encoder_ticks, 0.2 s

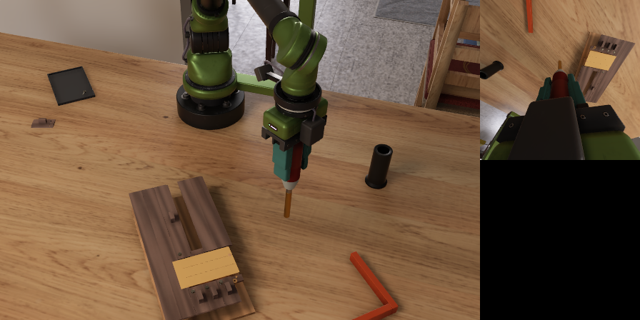R joints -25 30 17 70 -38 98 -49, 393 284 236, 0 0 -100, 86 -51 0, 31. Camera 1050 395 856, -70 -21 -68, -29 96 1
1763,2387,2240,2840,1614,3166,1492,31

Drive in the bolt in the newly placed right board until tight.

1797,2442,2223,2761,1595,3194,1421,0
